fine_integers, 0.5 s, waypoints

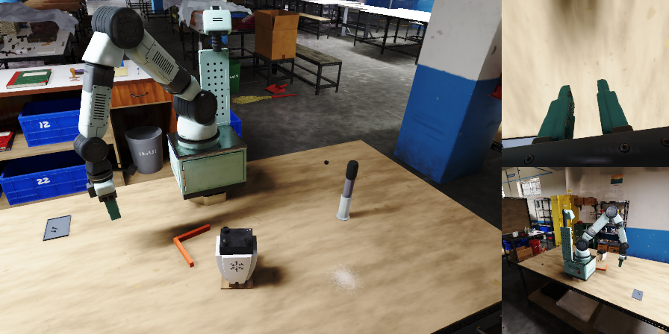R 201 -353 146, 5 8 -100, 100 7 6, 30. Camera 1102 -277 797, -79 33 -52, 38 93 1
20130,-35287,14630,-21226,-22893,-1518,2997

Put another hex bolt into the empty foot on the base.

9409,-49958,8900,-25557,-17192,-2160,2997
